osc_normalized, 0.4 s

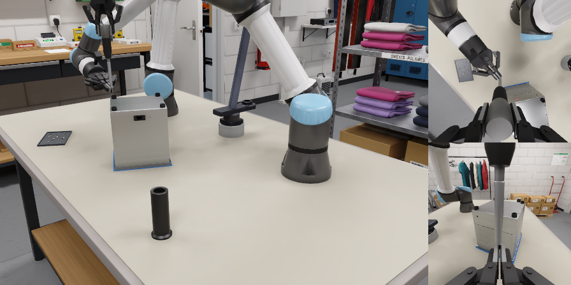R 381 -247 957, 1 96 -28, 100 -1 1, 2. L 382 -224 1164, 0 0 -100, -79 61 0, 34. Camera 964 1124 1275, -58 -74 -35, -79 62 0

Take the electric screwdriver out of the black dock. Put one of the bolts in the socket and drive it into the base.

[-0.001, 0.000, 0.004, 0.000, 0.000, 0.000, 1.00, -0.003, 0.000, -0.002, 0.000, 0.000, -0.204, 0.43]
